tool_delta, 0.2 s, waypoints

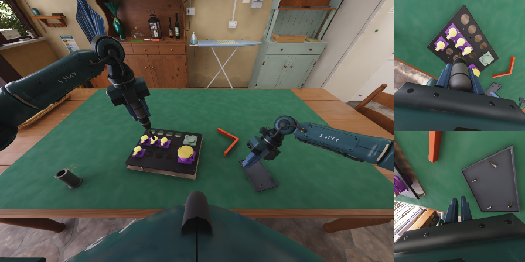R 207 476 294, -46 87 -18, 89 46 -4, 8. L -201 291 384, 10 99 3, 90 -10 42, 35. Base. Head 0 44. Camera 538, 0 70 72, 100 0 0

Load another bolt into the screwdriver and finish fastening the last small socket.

R505504499495501528501 L536470504507502512490 B500500500 E500500
